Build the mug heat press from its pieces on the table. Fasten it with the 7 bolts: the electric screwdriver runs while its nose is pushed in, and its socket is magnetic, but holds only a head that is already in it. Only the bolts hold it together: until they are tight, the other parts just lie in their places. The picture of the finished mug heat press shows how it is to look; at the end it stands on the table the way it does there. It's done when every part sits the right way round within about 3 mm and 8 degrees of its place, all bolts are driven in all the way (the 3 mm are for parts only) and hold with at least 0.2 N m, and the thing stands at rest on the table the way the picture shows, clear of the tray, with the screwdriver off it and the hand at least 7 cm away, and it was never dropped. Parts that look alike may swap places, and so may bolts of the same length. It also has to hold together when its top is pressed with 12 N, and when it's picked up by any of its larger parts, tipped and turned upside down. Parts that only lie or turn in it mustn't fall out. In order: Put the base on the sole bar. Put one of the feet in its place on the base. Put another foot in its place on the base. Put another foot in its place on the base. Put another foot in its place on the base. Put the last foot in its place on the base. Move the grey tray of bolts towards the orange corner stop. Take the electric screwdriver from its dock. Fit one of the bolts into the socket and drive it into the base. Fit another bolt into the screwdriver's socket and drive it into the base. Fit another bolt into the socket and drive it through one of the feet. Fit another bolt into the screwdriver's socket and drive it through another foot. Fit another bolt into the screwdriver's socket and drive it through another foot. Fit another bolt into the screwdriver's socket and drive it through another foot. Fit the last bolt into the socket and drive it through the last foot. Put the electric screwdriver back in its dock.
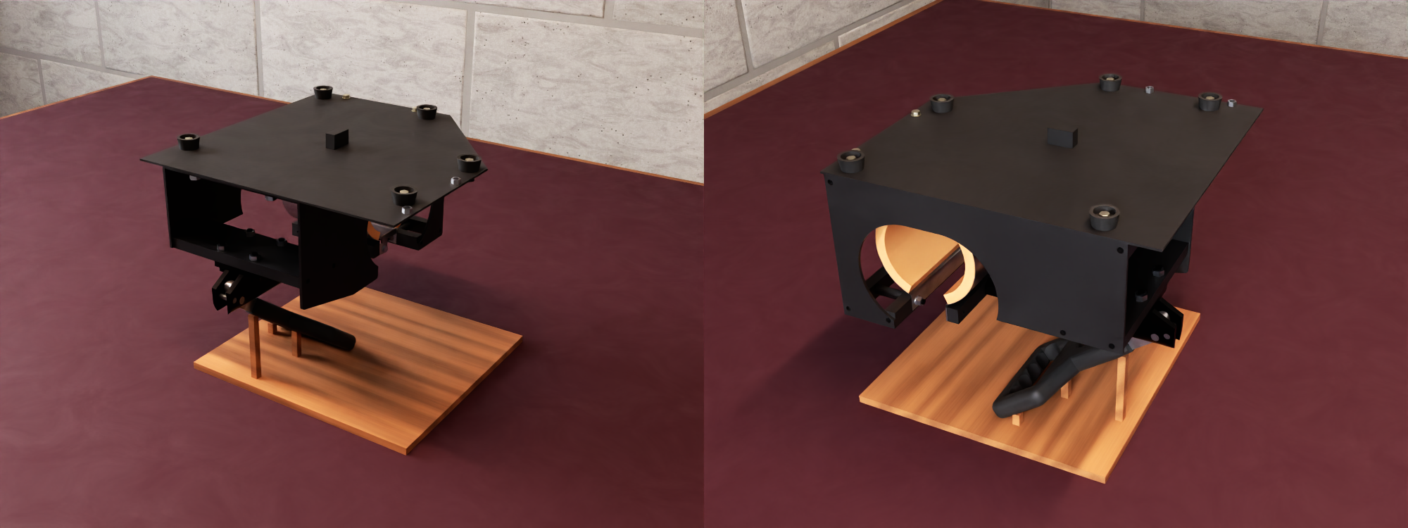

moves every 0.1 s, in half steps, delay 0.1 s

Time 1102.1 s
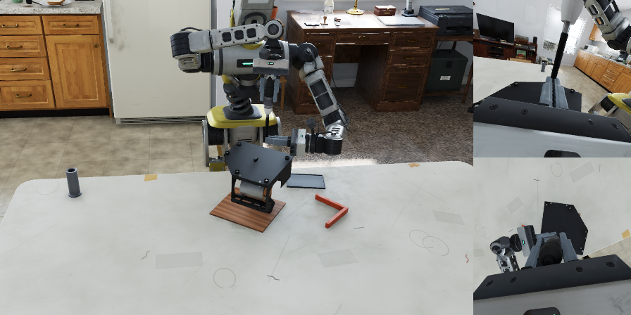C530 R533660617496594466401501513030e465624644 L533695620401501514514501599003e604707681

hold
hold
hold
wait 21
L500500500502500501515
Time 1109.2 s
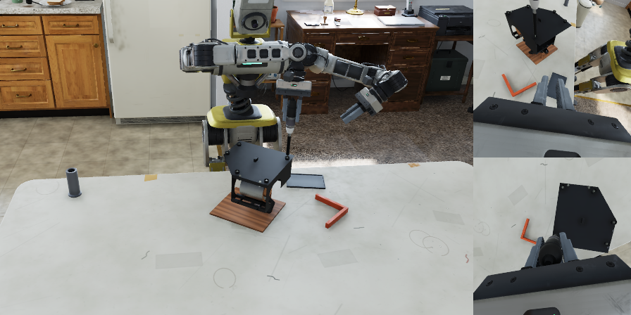C530 R552678620496594467401500514030e483632643 L602689650424565490487500599017e647677724

R500506500
hold
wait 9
R499506502
R497508503e494496500
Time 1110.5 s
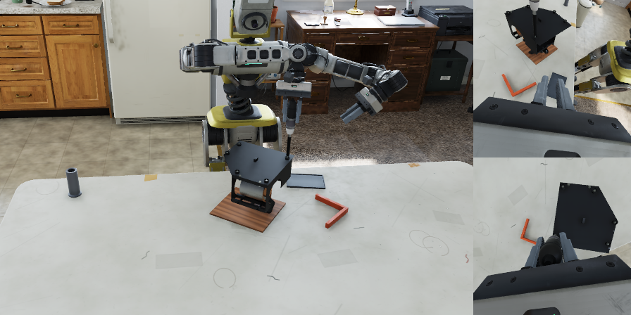C530 R553678620496594467401500513030e483632643 L602689650424565490487500599017e647677724

R495506503
R493506505
R493506505
hold
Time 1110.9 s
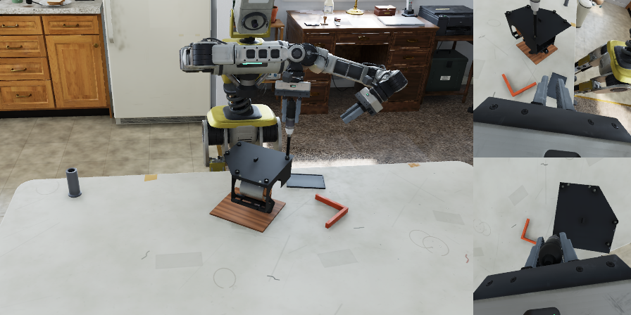C530 R552679620497594466401501514030e482631643 L602689650424565490487500599017e647677724

R496504505
R495506503
R497504500
R501498498
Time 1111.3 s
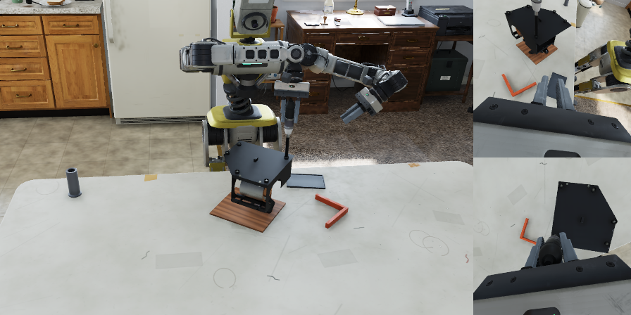C530 R551679621496594466401501513030e481632643 L602689650424565490487500599017e647677724

hold
R504498498
R504498498
R504498498
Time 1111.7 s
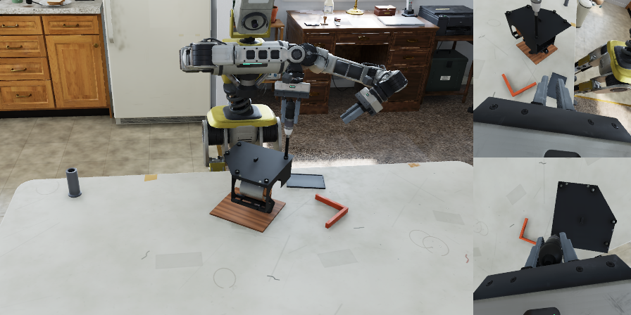C530 R551679621495594467401500514030e482632643 L602689650424565490487500599017e647677724

hold
hold
hold
hold
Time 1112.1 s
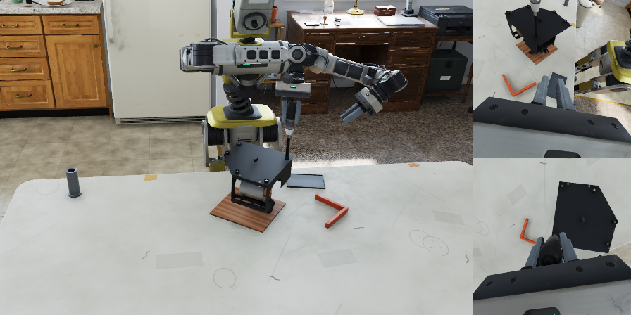C530 R552679620496594467401500513030e483632643 L602689650424565490487500599017e647677724

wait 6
R501498498
R503498497
R503502497
R501504498
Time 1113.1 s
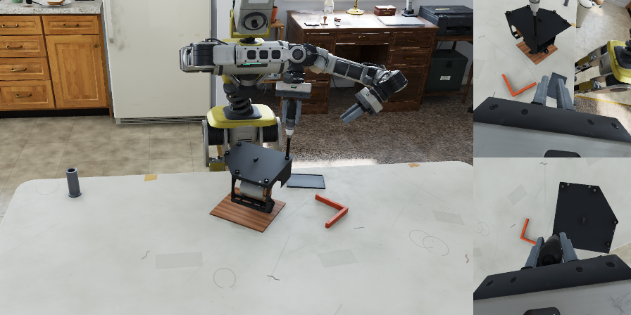C530 R552679620496594467401500514030e483632643 L602689650424565490487500599017e647677724

R500504500
R500504500
R499502502
hold
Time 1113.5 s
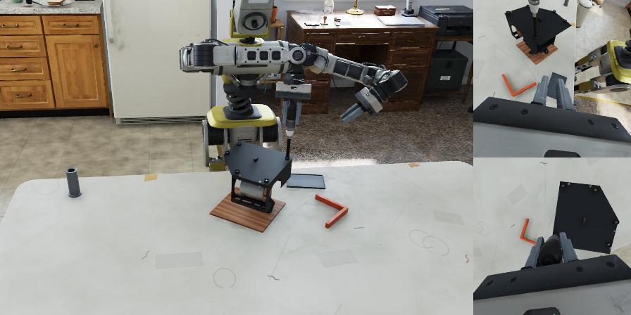C530 R552680620496594467401500513030e483632643 L602689650424565490487500599017e647677724

R500502503
R499504504
hold
R500502503
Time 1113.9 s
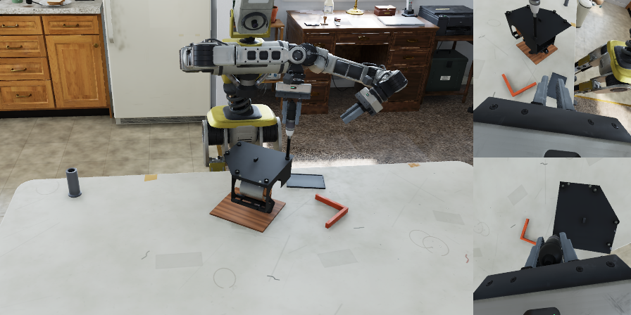C530 R552680620496594466401501514030e483632643 L602689650424565490487500599017e647677724

hold
R500504503
hold
R500504503
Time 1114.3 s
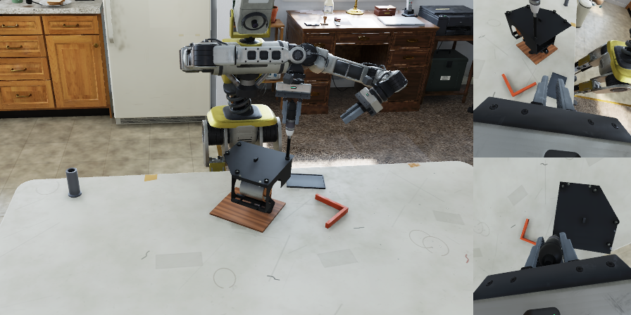C530 R552680620496594466401501514030e483632643 L602689650424565490487500599017e647677724

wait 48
R500504500
R501504496
R501506496
R501508498
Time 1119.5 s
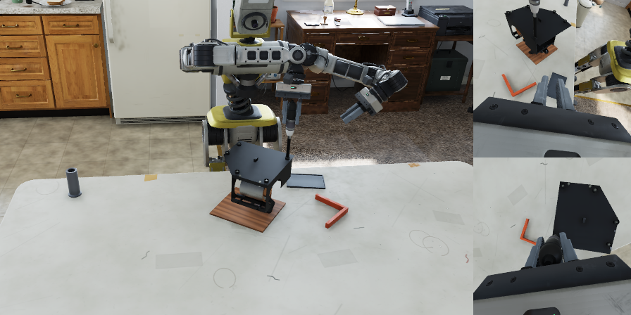C530 R552680620496594466401500514030e483632643 L602689650424565490487500599017e647677724

R500510500
R500510500
hold
R501508498
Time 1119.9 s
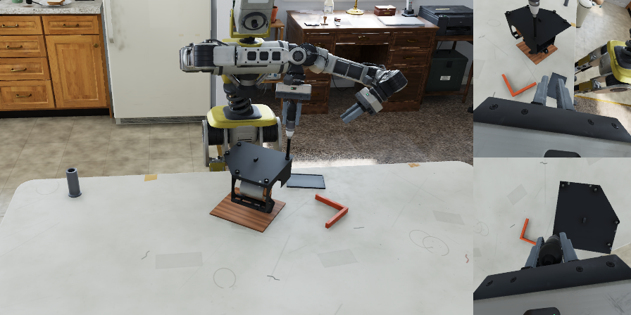C530 R552681620496594466401500513030e483632643 L602689650424565490487500599017e647677724

hold
hold
R501510498
R500510500
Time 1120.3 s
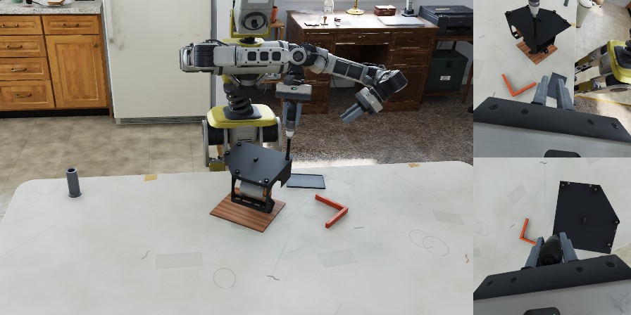C530 R553681620495594467401500514030e483633643 L602689650424565490487500599017e647677724

hold
hold
R500510500
hold
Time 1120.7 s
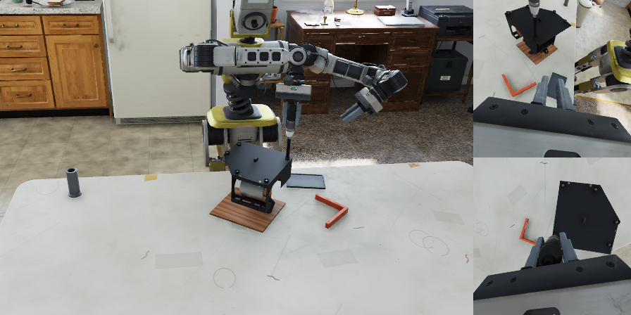C530 R553681620496594466401500514030e483633643 L602689650424565490487500599017e647677724

hold
hold
R501510498
hold
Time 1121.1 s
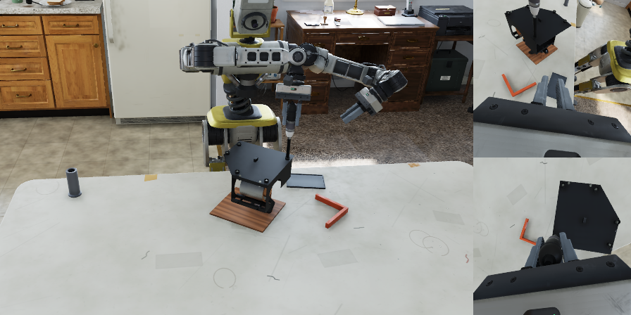C530 R553681620496594466401500514030e483633643 L602689650424565490487500599017e647677724

hold
R503508500
hold
R502508501
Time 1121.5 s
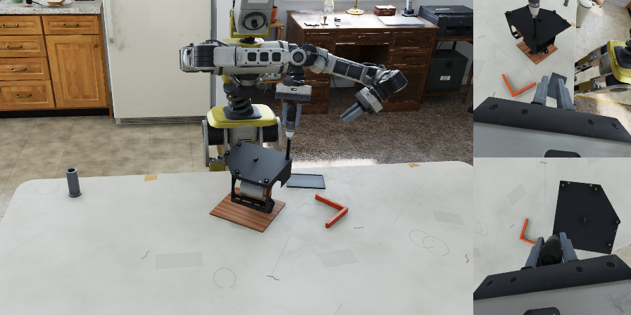C530 R553681620495594466401500514030e483633643 L602689650424565490487500599017e647677724

hold
R501508498
R500510497
hold
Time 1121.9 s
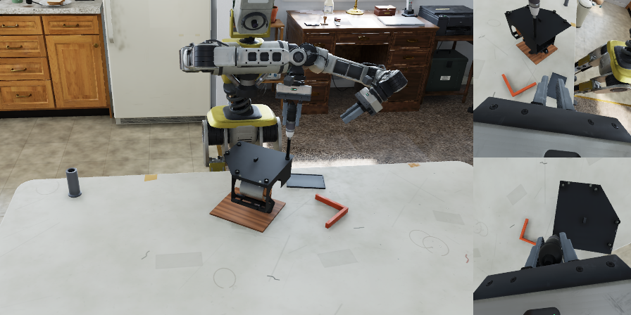C530 R553681620495594466401500514030e483633643 L602689650424565490487500599017e647677724

hold
hold
hold
hold
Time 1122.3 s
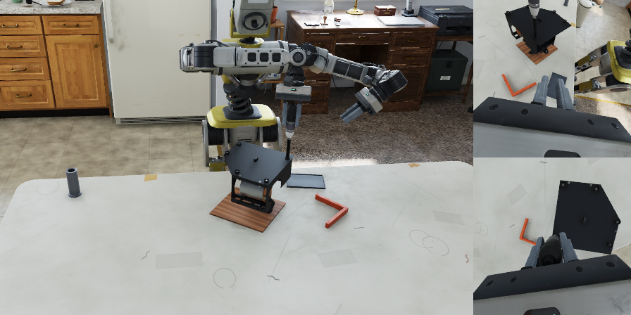C530 R553682620495594467401500513030e483633643 L602689650424565490487500599017e647677724

hold
R501508498
hold
hold
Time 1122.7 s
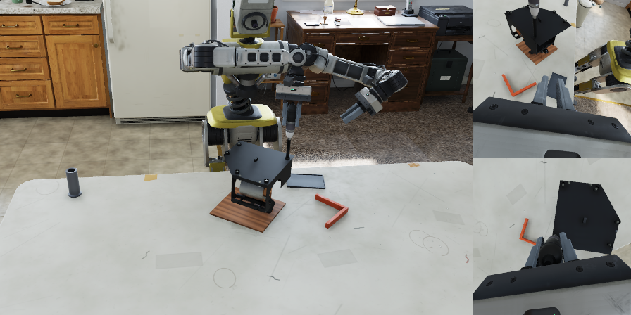C530 R553682620495594467401500513030e483633643 L602689650424565490487500599017e647677724

hold
R500508500
hold
hold
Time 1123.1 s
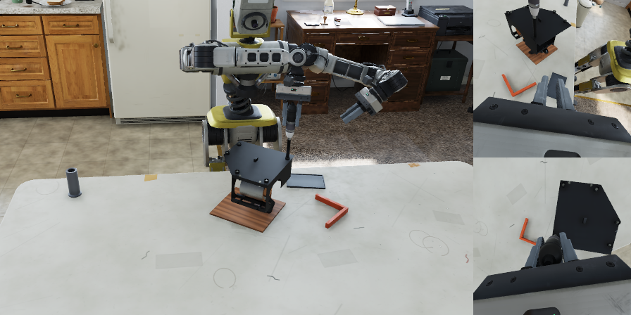C530 R553682620496594467401500513030e483633643 L602689650424565490487500599017e647677724

R500508497
hold
hold
hold
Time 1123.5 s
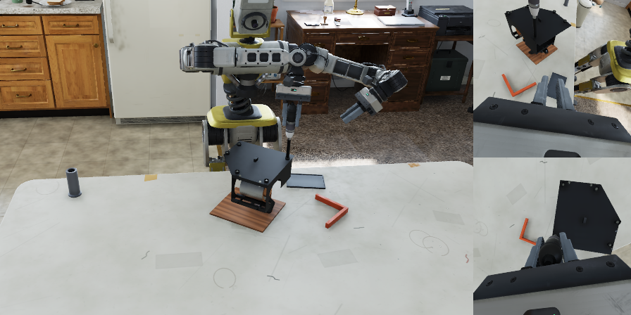C530 R553682620496594467401500513030e483633642 L602689650424565490487500599017e647677724

hold
hold
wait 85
R500500497
R500488497
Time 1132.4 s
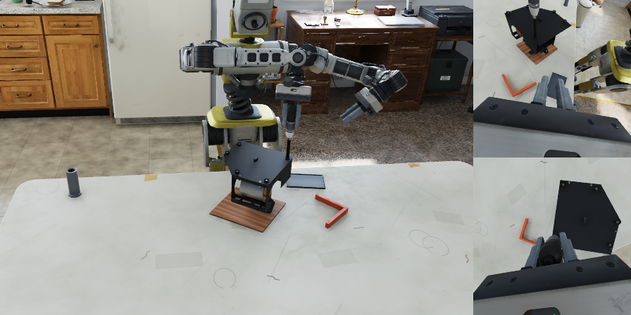C530 R553682620496594467401500513030e483633642 L602689650424565490487500599017e647677724

R497472495
R492452494498502499500
R476452491498506499500
R455468485500512500500
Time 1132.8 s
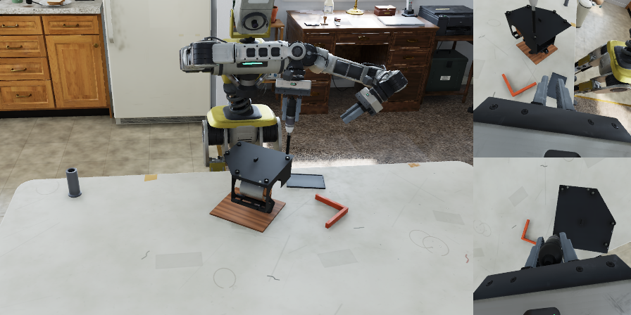C530 R551675619496594467401501514030e482631643 L602689650424565490487500599017e647677724

R434480476500516500500
R415480467500520500500
R403482463502524501500
R397486460502526501500
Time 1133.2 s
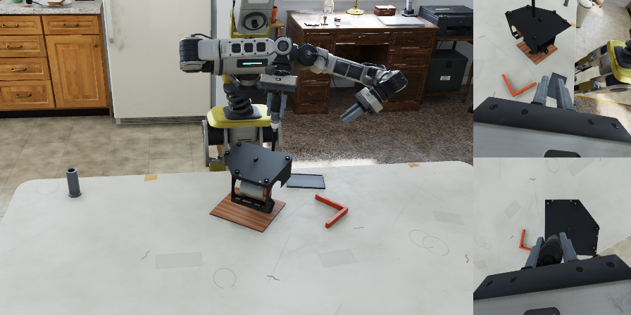C530 R536670613492594467404501527030e472628642 L602689650424565490487500599017e647677724

R394488461500528500500
R392488464500528500500
R391488468500526500500
R394490474499526502500e431490520
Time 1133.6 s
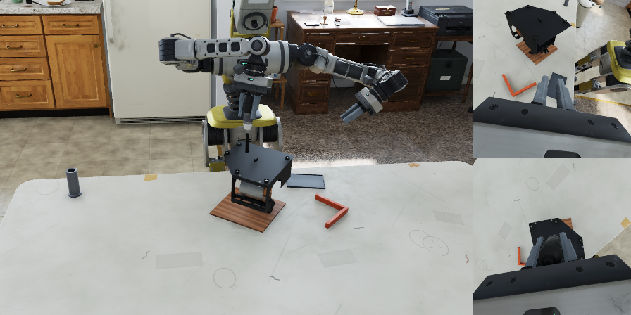C530 R513668605485594470411501546030e456629643 L602689650424565490487500599017e647677724

R393492475499526502500e434482528
R390492475500528500500
R386500477500528500500
R382512482502526501500
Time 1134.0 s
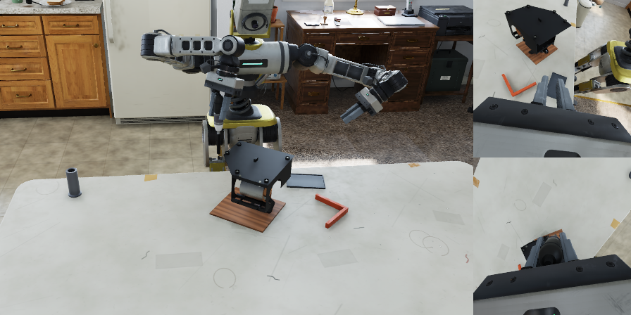C530 R490667599480594473422501563030e440627647 L602689650424565490487500599017e647677724

R384520489502526501500
R390522497500526500500
R392520501500526500500e439518535
R388518505500526500500
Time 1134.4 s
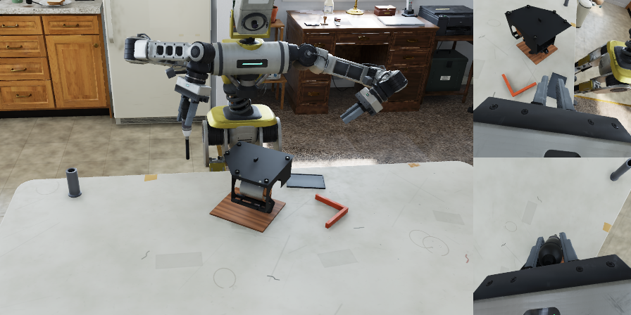C530 R465671597475594478436500577030e426632653 L602689650424565490487500599017e647677724

R386516508500528500500
R388516515500528500500
R391516521499526502500
R393514525499526502500
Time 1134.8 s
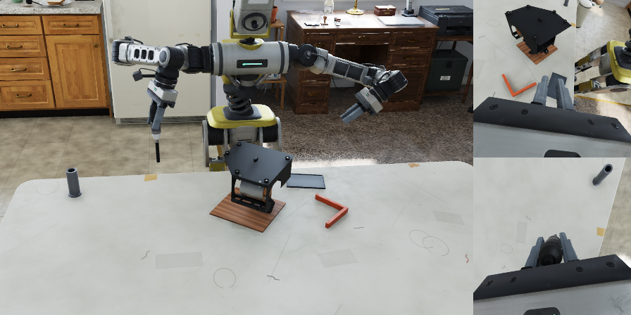C530 R441675599471594484453501588030e413637661 L602689650424565490487500599017e647677724

R394516526500526500500
R393518528502526501500e461520546
R390522531502526501500
R392522535500526500500
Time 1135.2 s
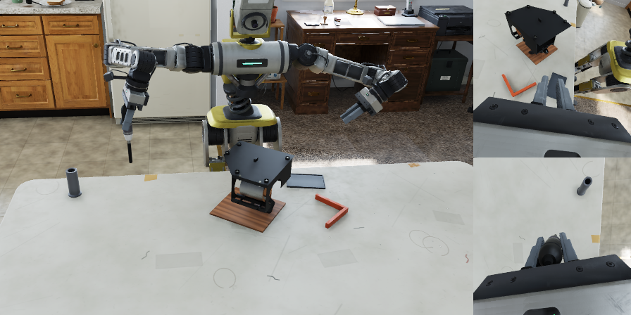C530 R417679604468594490470500595030e404643671 L602689650424564490487500599017e647677724

R393524540500528500500
R396520543500528500500
R400520547500526500500
R404520552500526500500
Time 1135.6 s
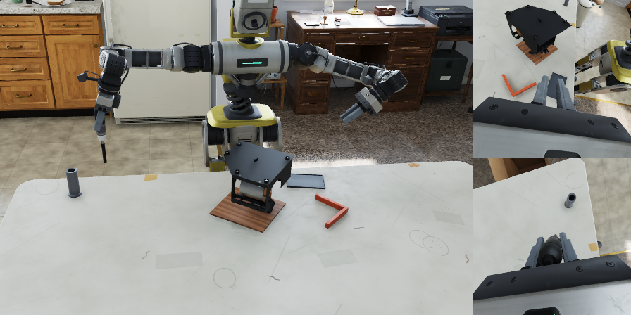C530 R394684613467594496490501600030e397649682 L602689650424565490487500599017e647676724

R405520553502526501500
R405518553502526501500
R415516548500524500500
R430516543499520502500
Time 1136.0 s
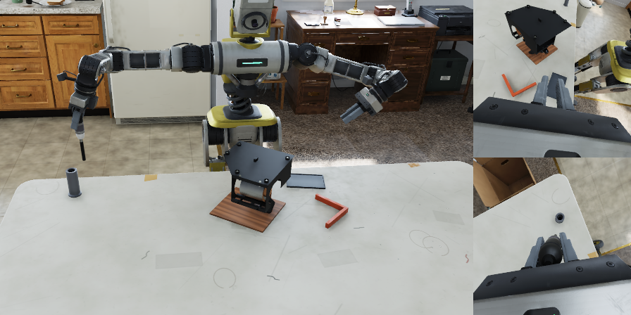C530 R374689624467594503510500600030e393655691 L602689650424565490487500599017e647676724

R445518535499516502500
R457522526500512500500
R470526520500508500500
R484530510
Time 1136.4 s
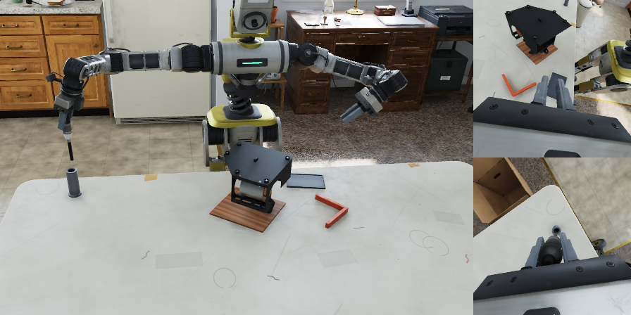C530 R362694631468594507520500598030e392658697 L602689650424565490487500599017e647676724

R493522502500502500500
R498510499
hold
R503498500
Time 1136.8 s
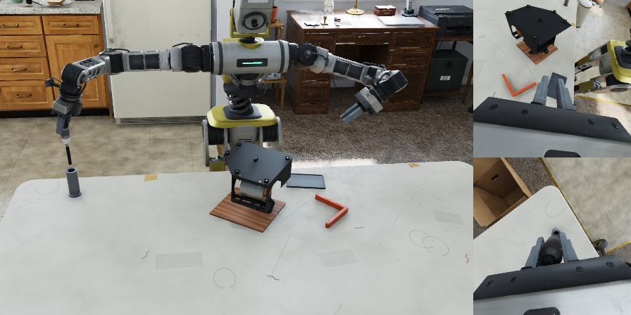C530 R361698632468594507522500598030e392659698 L602689650424565490487500599017e647676724

hold
hold
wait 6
R500508500
R499522502
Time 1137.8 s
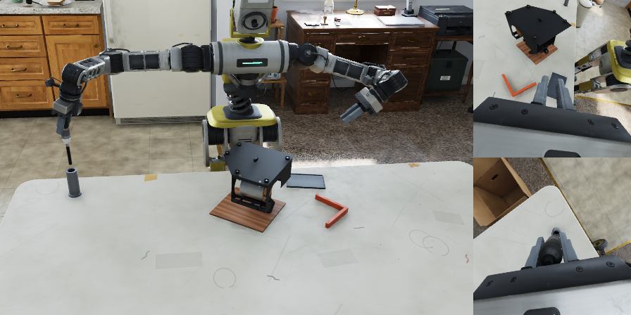C530 R361698632468594507522500598030e392659698 L602689650424565490487500599017e647676724

R497536503e499514507
R499544504
R500554503
R502562501
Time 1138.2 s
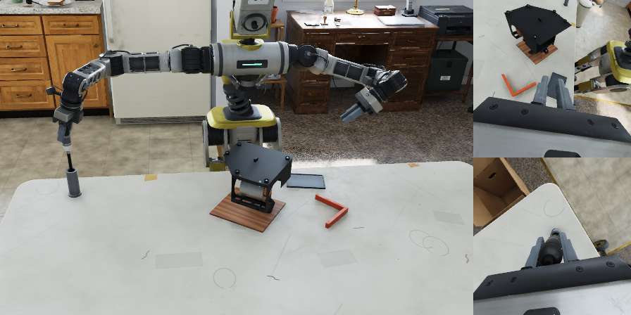C530 R360705632468594507522500598030e392661699 L602690650424565490487500599017e647677724

R502562501
R502552501
R501538498
R501530498
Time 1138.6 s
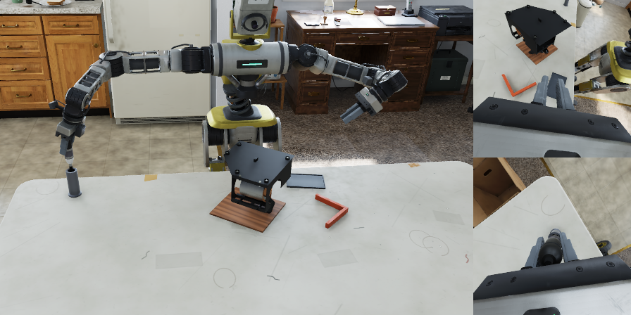C530 R361719633468594507522500598030e391661700 L602689650424565490487500599017e647677723

R501526498
R500526500
R500524503
R500524503
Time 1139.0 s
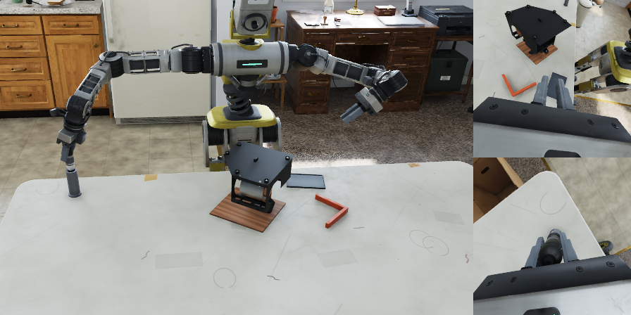C530 R361725633468594507522500598030e392661699 L602689650424565490487500599017e647677723

R500516503
R500508500500500500526
hold
hold
